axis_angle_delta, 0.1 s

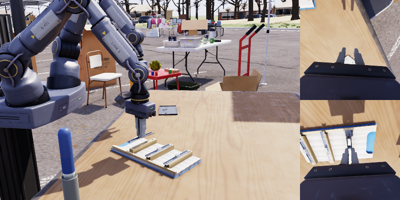R 516 -153 831, -1 -1 -100, -85 53 0, 7. L 422 170 931, 0 0 -100, -76 65 0, 26. Base. Camera 775 -1106 1231, -22 94 -27, 98 22 -4

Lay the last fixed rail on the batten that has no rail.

right position: 0.1 0.0 -0.3; gripper: 0.0
left position: 0.0 0.0 0.0
base: 0.0 0.0 0.0
